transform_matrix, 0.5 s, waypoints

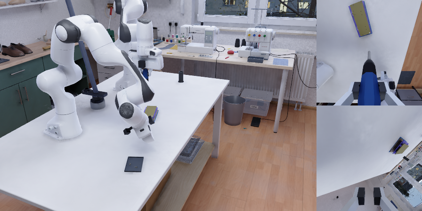R 531 -287 861, -4 74 -68, -61 51 60, 14. L 438 -109 1085, -1 -2 -100, 100 0 -1, 28. Camera 1158 -1452 1587, -40 82 -42, 90 42 -2
right matrix: -0.788 -0.614 -0.043 0.531 -0.441 0.515 0.735 -0.287 -0.429 0.599 -0.676 0.861; gripper: 0.014
left matrix: -0.002 1.000 -0.009 0.438 1.000 0.002 -0.024 -0.109 -0.024 -0.009 -1.000 1.085; gripper: 0.028

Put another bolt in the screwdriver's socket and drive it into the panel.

right matrix: -0.999 -0.023 -0.046 0.509 -0.051 0.500 0.865 -0.239 0.003 0.866 -0.500 0.867
left matrix: -0.003 1.000 -0.008 0.438 1.000 0.003 -0.024 -0.108 -0.024 -0.008 -1.000 1.086; gripper: 0.000
